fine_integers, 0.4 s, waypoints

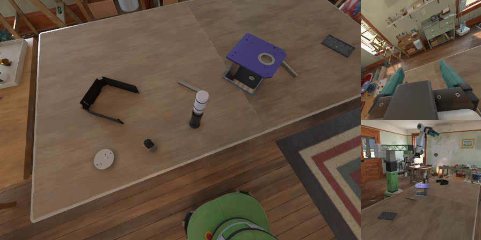R 962 -254 760, 89 7 -45, -4 -97 -24, 94. Base. Head -20 68. Camera 495 176 525, 34 -13 -93, -34 -94 0
96207,-25388,75951,-25157,2404,-15418,9400,0,0,0,-3503,11947

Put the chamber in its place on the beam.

97860,-24121,67723,-24621,5697,-9829,9400,-1,-1,0,-3524,11944
